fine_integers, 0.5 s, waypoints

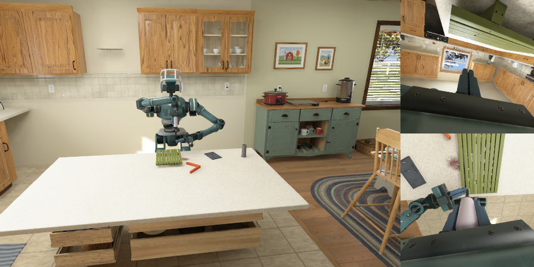R 441 15 1047, 0 0 -100, 17 -98 0, 33. L 437 26 884, 25 -96 -12, 97 26 -1, 2. Base. Camera 2499 -86 1568, -95 14 -29, 15 99 0
44071,1543,104682,31293,2735,21,3333,43678,2581,88396,10884,14232,-9726,155,0,0,0

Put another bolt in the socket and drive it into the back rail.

43991,1611,103588,31279,2759,29,139,43664,2549,88560,10875,14195,-9733,0,1,0,0
